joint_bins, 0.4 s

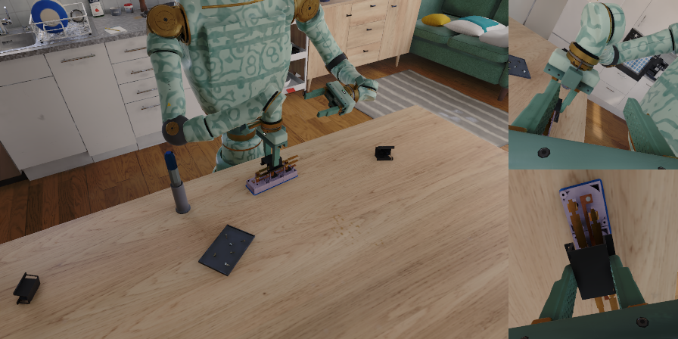R joints 43 16 -64 109 96 -139 32, 354 -42 859, -1 0 -100, -100 -8 1, 37. L joints -1 37 -9 114 146 -82 -39, 331 131 997, 0 -100 1, -94 1 35, 73. Torso joints 356. Base. Camera 1122 -447 1517, -71 31 -63, 44 90 -5

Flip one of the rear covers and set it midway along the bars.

126 127 128 125 124 130 123 63 128 128 128 128 128 128 128 168 128 128 128 128
